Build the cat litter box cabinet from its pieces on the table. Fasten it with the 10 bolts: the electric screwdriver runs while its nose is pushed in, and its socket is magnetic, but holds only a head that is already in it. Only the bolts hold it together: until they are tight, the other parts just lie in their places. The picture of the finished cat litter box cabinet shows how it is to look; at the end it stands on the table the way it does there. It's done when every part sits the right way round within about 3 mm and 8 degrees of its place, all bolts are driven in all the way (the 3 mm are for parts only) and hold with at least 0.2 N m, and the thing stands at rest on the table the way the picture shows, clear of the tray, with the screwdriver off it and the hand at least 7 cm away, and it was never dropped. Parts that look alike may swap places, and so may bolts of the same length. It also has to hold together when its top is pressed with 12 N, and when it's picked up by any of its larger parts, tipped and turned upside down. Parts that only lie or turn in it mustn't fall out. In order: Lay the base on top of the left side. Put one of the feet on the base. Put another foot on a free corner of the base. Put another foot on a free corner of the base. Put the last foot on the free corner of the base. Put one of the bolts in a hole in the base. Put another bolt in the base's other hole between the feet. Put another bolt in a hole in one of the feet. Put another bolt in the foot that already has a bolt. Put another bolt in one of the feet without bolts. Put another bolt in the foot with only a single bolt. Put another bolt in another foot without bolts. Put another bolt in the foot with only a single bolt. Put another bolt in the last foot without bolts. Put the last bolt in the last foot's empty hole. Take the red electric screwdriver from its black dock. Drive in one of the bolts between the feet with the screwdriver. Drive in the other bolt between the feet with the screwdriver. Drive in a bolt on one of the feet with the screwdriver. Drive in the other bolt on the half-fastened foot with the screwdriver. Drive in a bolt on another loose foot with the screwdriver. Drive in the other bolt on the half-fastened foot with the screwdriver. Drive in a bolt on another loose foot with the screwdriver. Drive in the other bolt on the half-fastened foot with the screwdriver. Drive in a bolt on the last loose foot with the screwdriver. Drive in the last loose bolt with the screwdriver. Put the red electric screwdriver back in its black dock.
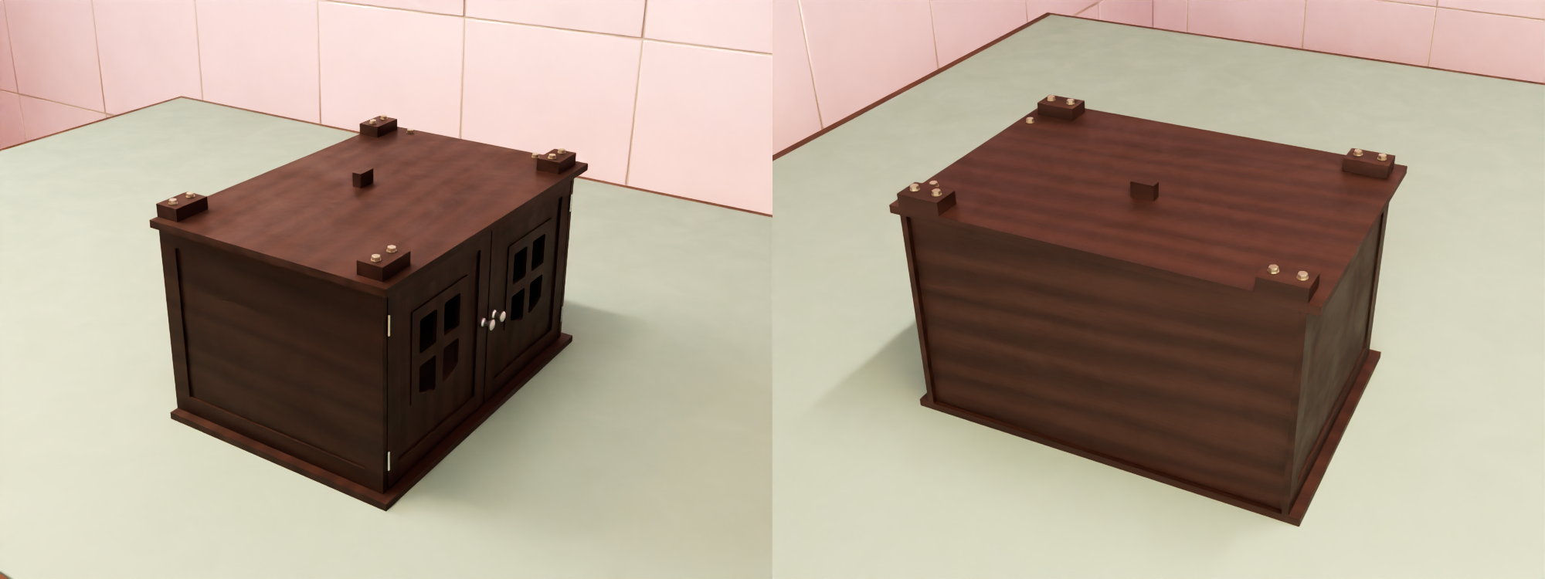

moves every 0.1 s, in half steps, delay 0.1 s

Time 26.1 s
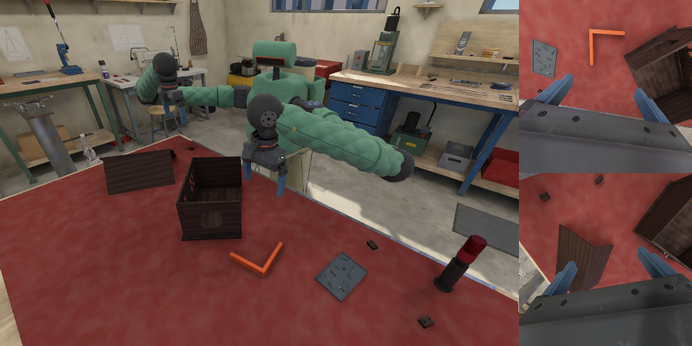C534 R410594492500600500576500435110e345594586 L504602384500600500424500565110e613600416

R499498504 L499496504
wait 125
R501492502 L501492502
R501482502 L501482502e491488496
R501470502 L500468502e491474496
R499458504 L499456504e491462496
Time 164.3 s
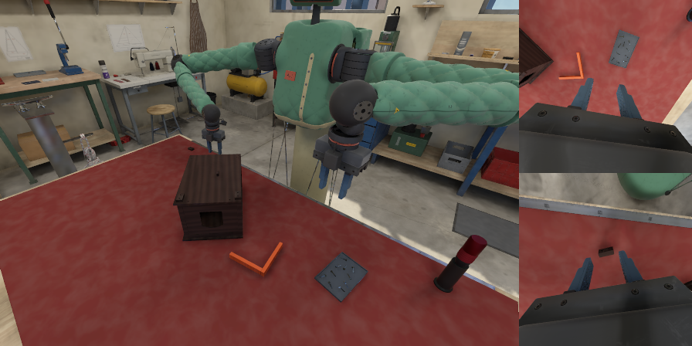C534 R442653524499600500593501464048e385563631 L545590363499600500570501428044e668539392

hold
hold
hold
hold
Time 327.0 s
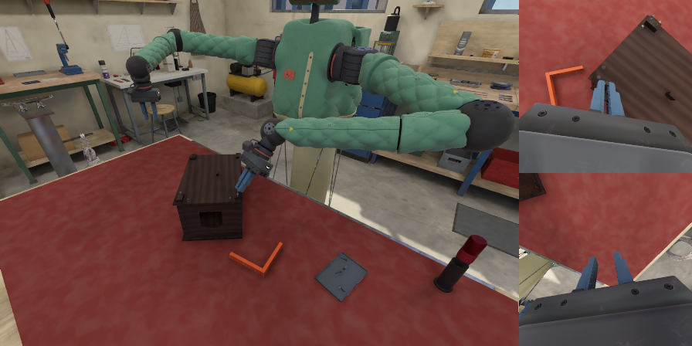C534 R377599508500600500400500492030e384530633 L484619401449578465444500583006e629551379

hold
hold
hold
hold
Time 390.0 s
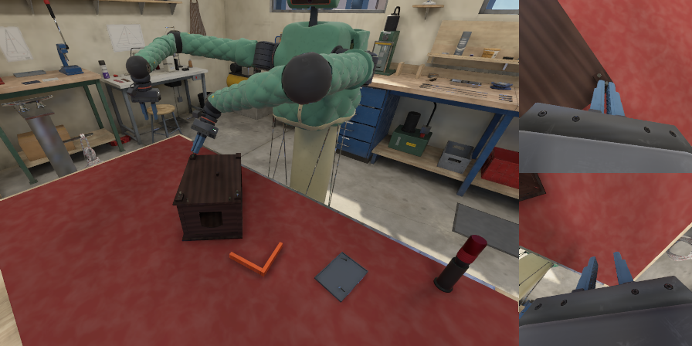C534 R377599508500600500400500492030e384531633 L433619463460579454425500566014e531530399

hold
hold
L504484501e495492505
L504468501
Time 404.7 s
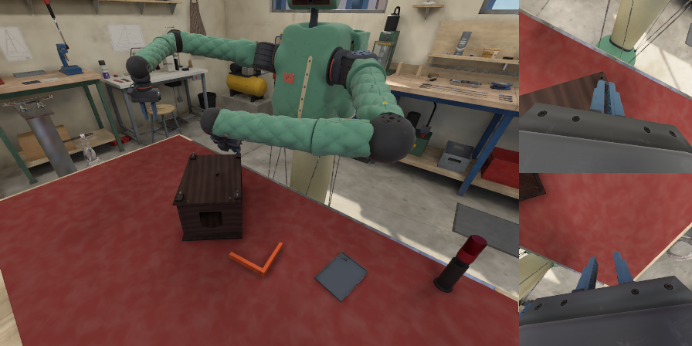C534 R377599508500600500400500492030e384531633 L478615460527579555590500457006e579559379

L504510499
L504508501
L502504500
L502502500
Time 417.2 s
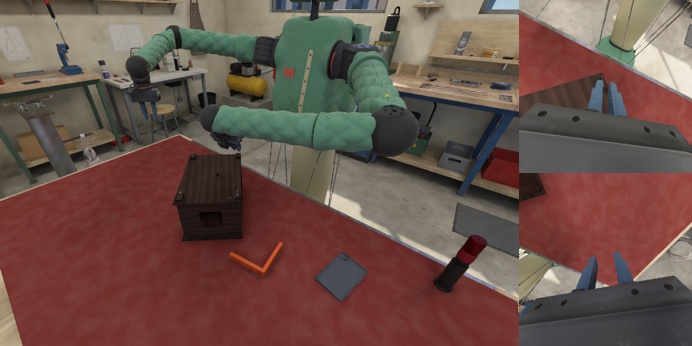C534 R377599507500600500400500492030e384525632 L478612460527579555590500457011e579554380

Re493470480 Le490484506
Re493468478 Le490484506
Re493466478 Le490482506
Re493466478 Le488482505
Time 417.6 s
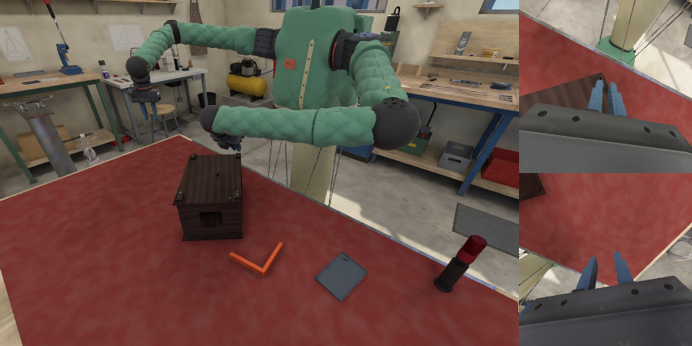C534 R377600507500600500400500492030e383519631 L478612460527579556590500457011e579550381

Re493466476 Le488480505
Re493468476 Le490484508
Re493470476 Le490482508
Re493470476 Le490484508
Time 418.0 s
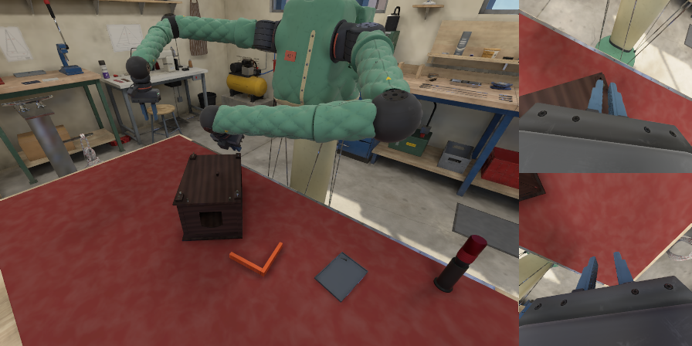C534 R377600507500600500400500492030e383512629 L478612460527579556590500457011e578545381

R504496501e493474476 L504498501e490486508
Re493478478
hold
R504496501e495484478
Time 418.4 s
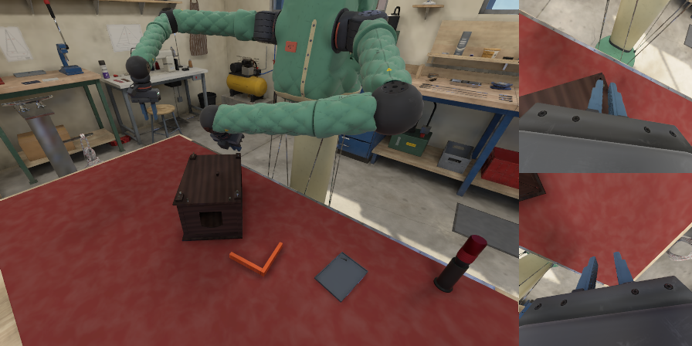C534 R377600507500600500400500492030e382506628 L478612460527579556590500457011e578541382

L504496501e491498504
hold
R504494501
hold
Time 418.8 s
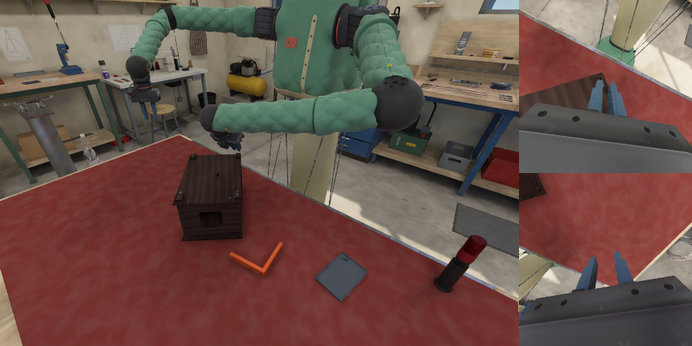C534 R377599507500600500400500492030e382502626 L478611460527579555590500457011e578539383

hold
hold
hold
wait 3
L502498500
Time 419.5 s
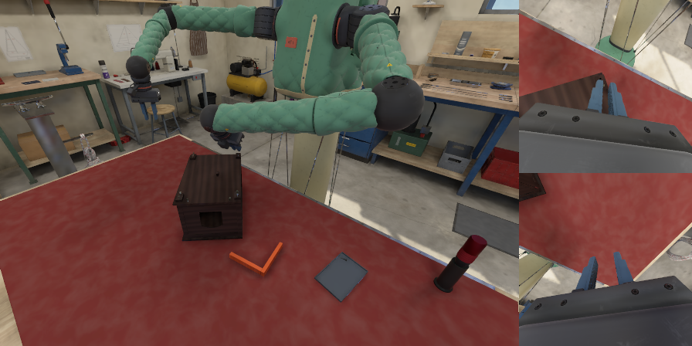C534 R377599507500600500400500492030e382502627 L478612460527579555590500457011e578539383

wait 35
L507498498500498500500
L520498486495486495500
L533496475492474490500e533484491
L541496467489466487500
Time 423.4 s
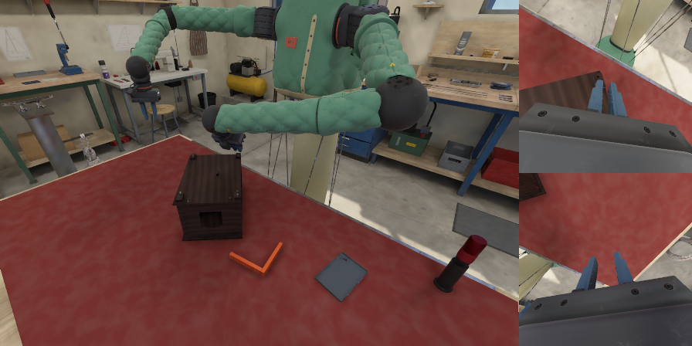C534 R377600507500600500400500492030e382502627 L480612458525579555593497463011e580539382

L543498465489466485500
L543498465491466486500
L539496466491466486503
L539498464491464486500e545482494
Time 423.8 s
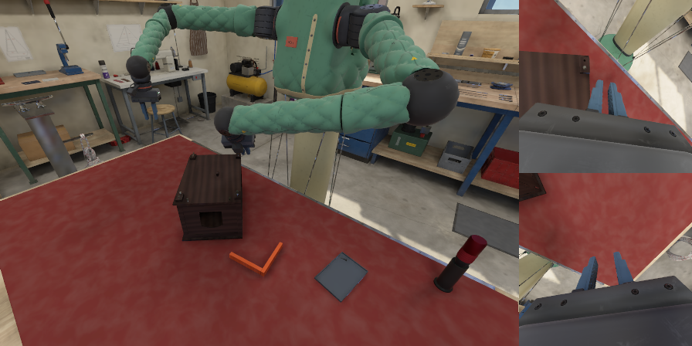C534 R377599507500600500400500492030e382502627 L488612451520581555598485487011e592535380

Re495508485 L541498467491464486500
L541498467493466486495
L540498469494466484500
L540498469494464484500
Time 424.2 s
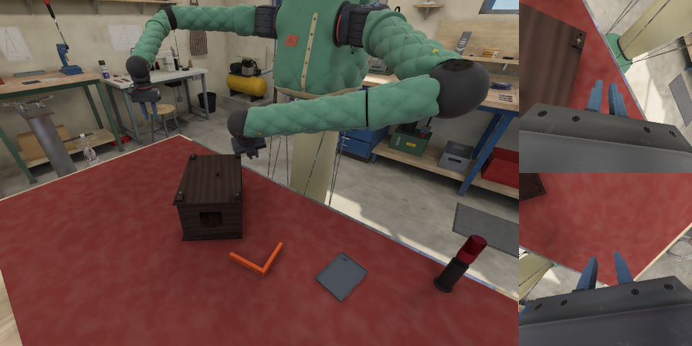C534 R377599508500600500400500492030e382502627 L496612443514582555596475513008e603530378

L542496469493464486500
L542496469495464486500
L540498469495466486500
L540498469495466485500
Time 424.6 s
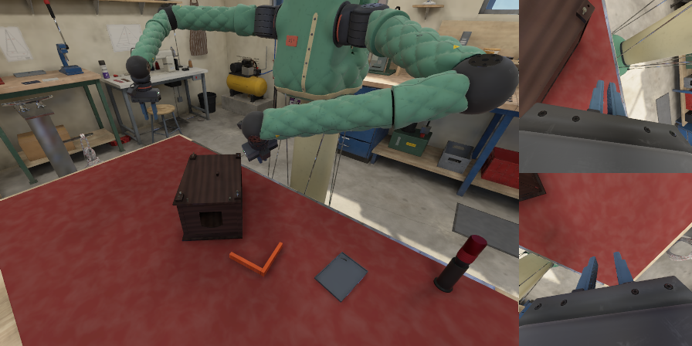C534 R377599507500600500400500492030e382502627 L504612437509584554586466539009e616528378

L539498468497464485500e540486504
L539498468497464485500
L539498468497464487500
L540498469497464487500
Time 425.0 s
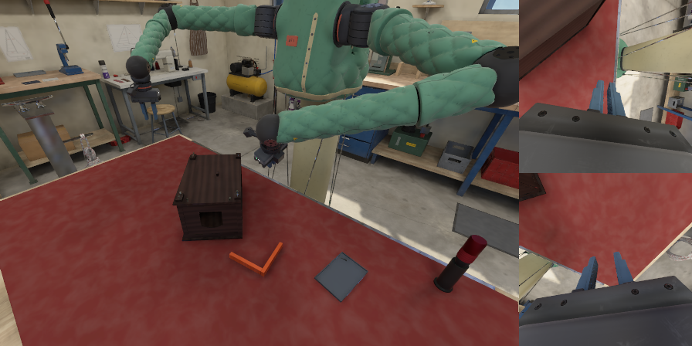C534 R377599507500600500400500492030e382502627 L511612430504584554569459560009e627524379

L542496469499464485500
L540496471499464485500
L538498470499464485500e537490509
L538500470501464488500
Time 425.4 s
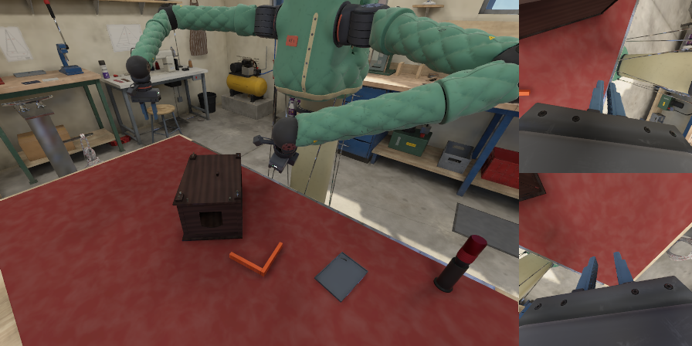C534 R377599507500600500400500492030e382502627 L519612423498585553546454576009e638522382

L539500468501464486500
L538502470501464486500
L538504470501464486500
L538508470503464486500
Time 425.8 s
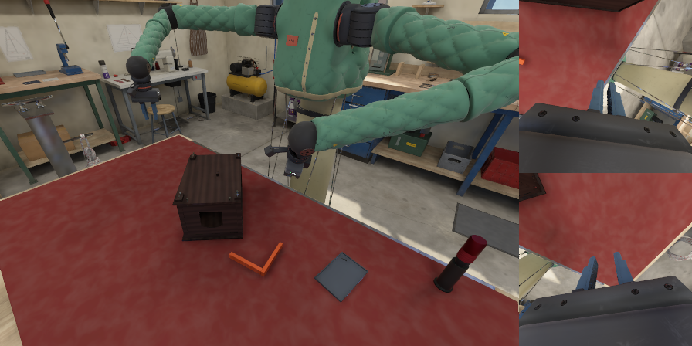C534 R377599507500600500400500492030e382502627 L527612416493585552520450584009e648520384

L538510472503464486500e527494508
Re495504485 L536510472503464486500
L533510473503464486500e526500510
Re494492480 L533512473505464487500
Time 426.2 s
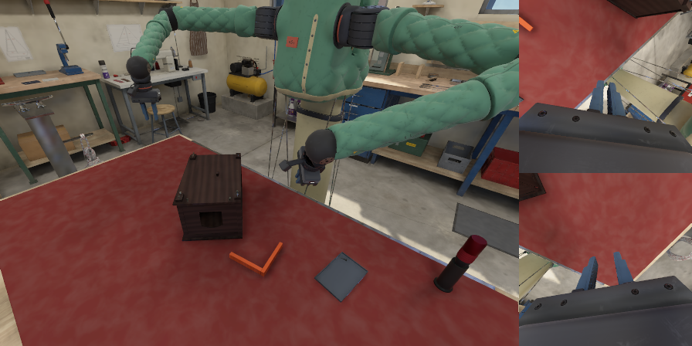C534 R377599507500600500400500492030e382504627 L534614409488585552492447584009e657518387

L535524475505464487500e522514511
Re496492481 L531514473505464487500
L533526475507464487500e519514509
L531518473507464487500
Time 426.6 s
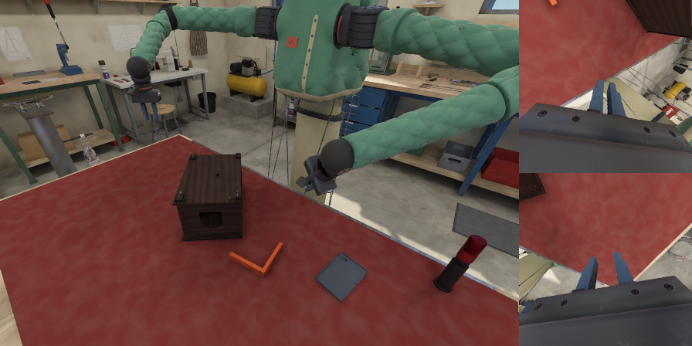C534 R377600507500600500400500492030e382503627 L541620404482584551465446577009e664520391

L529518474507464487500
L530524476507464487500
L528522478509464488500
L530522478510464486500
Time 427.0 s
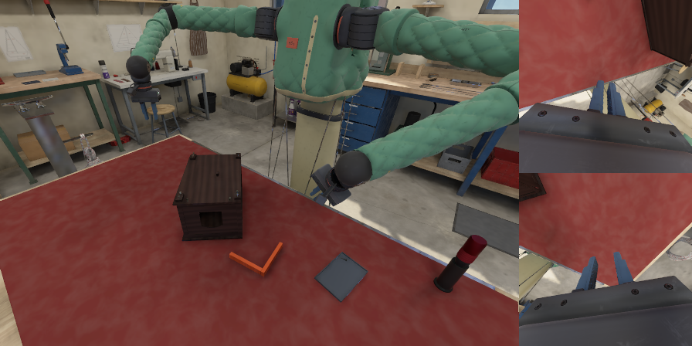C534 R377599507500600500400500492030e382502627 L547624398477583551443446562009e670519393

L530522476510464486500
L526522475509466488500
L526522475511466488500e500502500
L527522474511466488500
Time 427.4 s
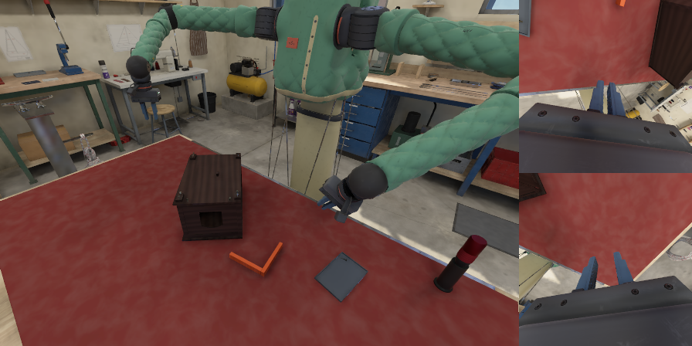C534 R377599507500600500400500492030e382502626 L552629393472582550424449540009e674520396

L529522474511466488500
L528522476511466488500
L529522474513464489500
L529522474513466489500
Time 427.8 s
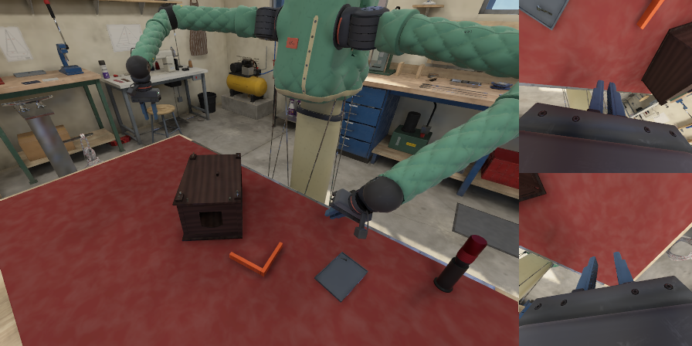C534 R377599507500600500400500492030e382502626 L558634387466580549413454516009e676521397

L527524474515466487500
L525522473515466487500
L527522474515466489500e491504496
Re495502485 L527520474515468489500
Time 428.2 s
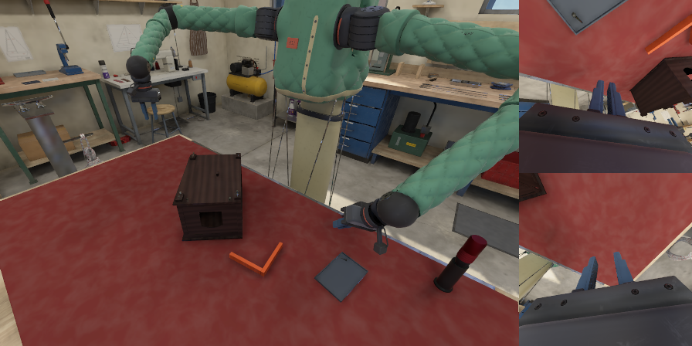C534 R377599507500600500400500492030e382502626 L564640381461578549408462488009e678522399

L527520474515468489500
L527524474515468487500
L529522474517466488500
L527522474517466490500
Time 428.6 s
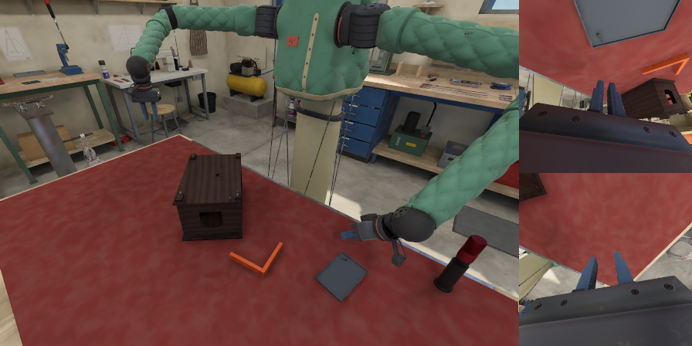C534 R377599507500600500400500492030e382502626 L569645375456576548411472463009e678522399

L527520472517466490500
L527522472519468488500
L527522474519468488500
L523526473519470490500
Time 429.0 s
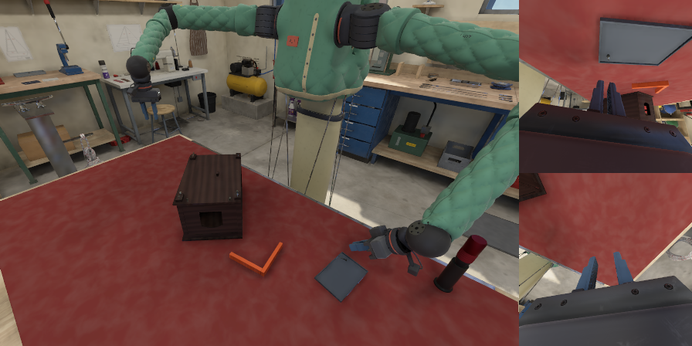C534 R378599507500600500400500492030e382502626 L575650369451573548421486440009e678524399

L522530477519472490500
L514536485514478491500
L507536496510484494500
L500522500
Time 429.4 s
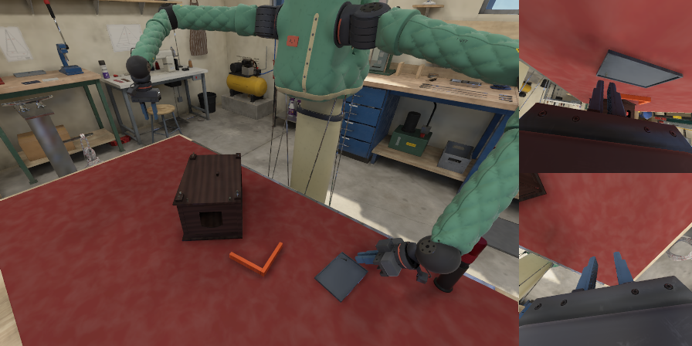C534 R377599507500600500400500492030e382502626 L578657364447571547433499426009e675527398

hold
hold
hold
hold
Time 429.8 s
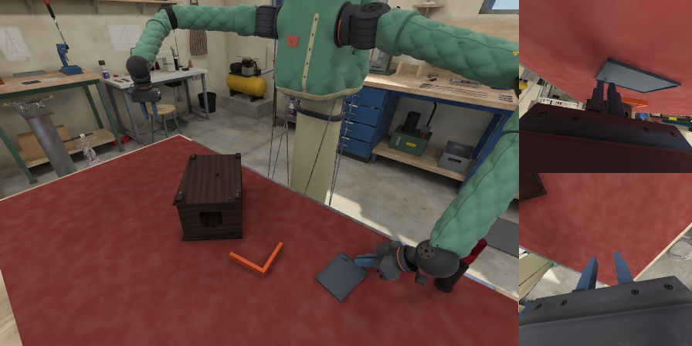C534 R377599507500600500400500492030e382502627 L578659364446570547435500424009e674529398

hold
hold
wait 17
L491500510
L481506518
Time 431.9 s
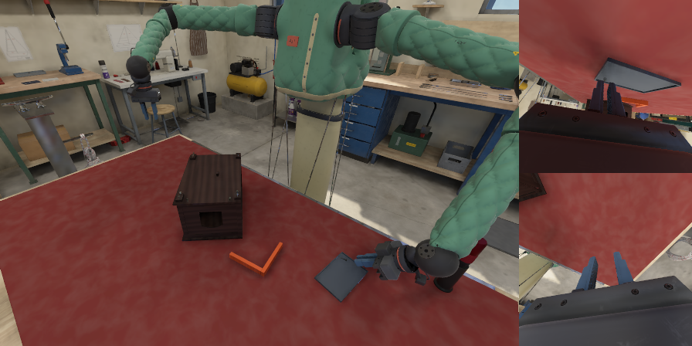C534 R377599507500600500400500492030e382502626 L578659364446571547435500424009e674529398

L474510525
L471510526500502500500
L476510523
L482510514
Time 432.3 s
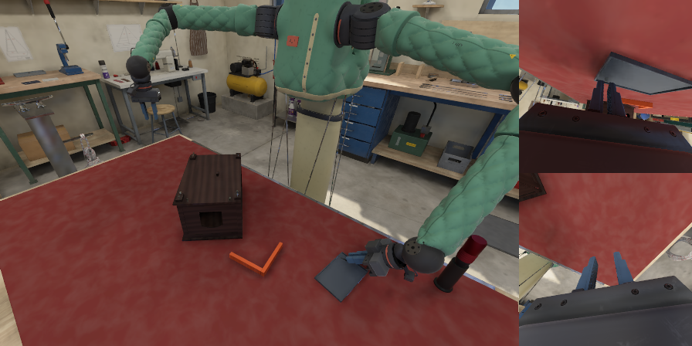C534 R377599507500600500400500492030e382502626 L573662369447570547434500425009e672531397

L492506508
L497502503
hold
L500500502
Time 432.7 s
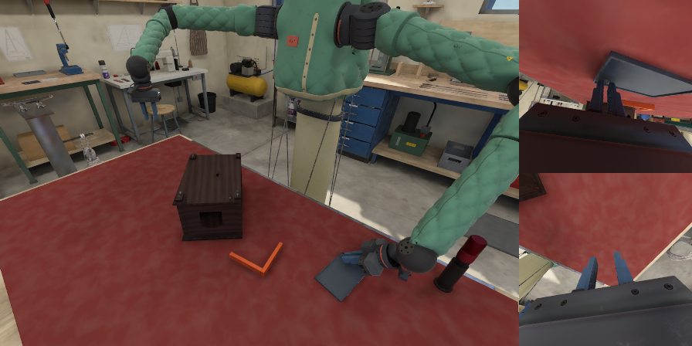C534 R377599507500600500400500492030e382502626 L571664370447570547434500425009e671532396

L500500502
L500502502
hold
hold
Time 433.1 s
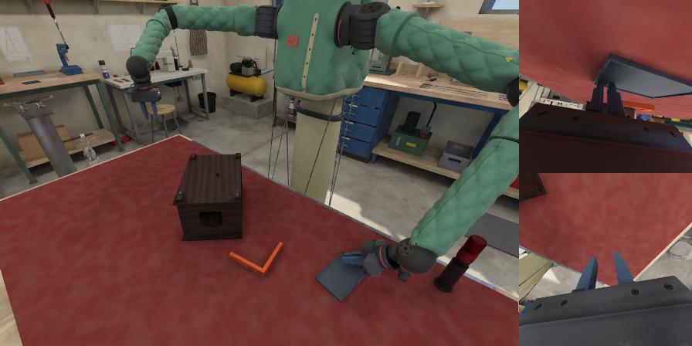C534 R377599507500600500400500492030e382502627 L571665370447570547434500425009e670533396

L500498502500500500492
hold
hold
L501498502
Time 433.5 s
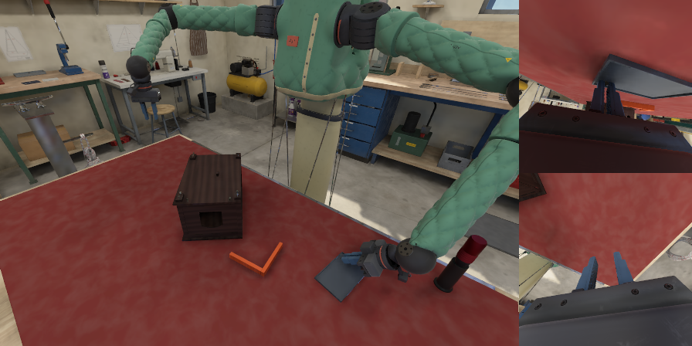C534 R377599507500600500400500492030e382502627 L571665370447570547434500425006e670533396

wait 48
L500496502
L496480509496502499500
L488458518490502500500
L471448534482506500500
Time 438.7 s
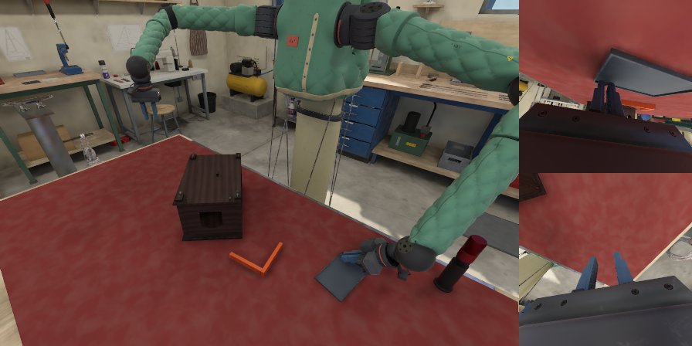C534 R377599507500600500400500492030e382502626 L571663371447571546433499425006e671532396

L452450554473510500500e509466498
L437454567467512498500
L432456568466512496500
L432458568466514496500
